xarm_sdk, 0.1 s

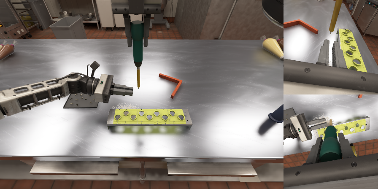R 482 12 288, 1 0 -100, 0 -100 0, 34. L 478 47 97, -1 -98 -18, -100 1 0, 9. Base. Head 0 45. Camera 122 0 434, 71 0 -71, 0 -100 0
right.set_servo_cartesian([481.9, 12.3, 288.0, -180.0, -0.7, -0.1])
right.set_gripper_position(264)
left.set_servo_cartesian([478.0, 46.7, 96.7, -179.9, -79.8, -90.4])
left.set_gripper_position(68)
base.move(0.0, 0.0, 0.0)
head.move(0.1, 44.9)

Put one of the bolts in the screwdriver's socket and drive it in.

right.set_servo_cartesian([465.9, 22.3, 286.0, -180.0, -0.7, -0.1])
right.set_gripper_position(190)
left.set_servo_cartesian([463.0, 66.3, 92.1, -180.1, -72.8, -90.2])
left.set_gripper_position(73)
base.move(0.1, 0.0, 0.0)
